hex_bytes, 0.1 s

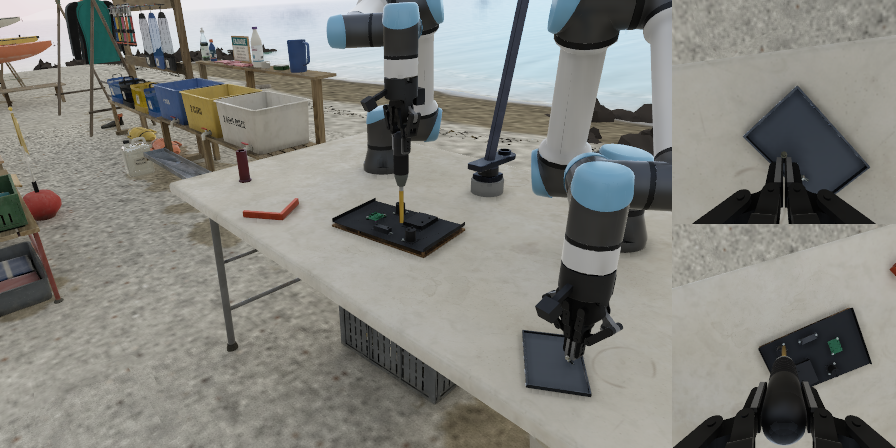R 135 313 1135, 0 100 0, -39 0 92, 36. L 356 531 647, 0 100 0, -51 0 86, 2. Camera 590, -2 41 91, 100 6 0

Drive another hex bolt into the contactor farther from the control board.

800800800800800800C217FD84A7BF7A87F2856FFF
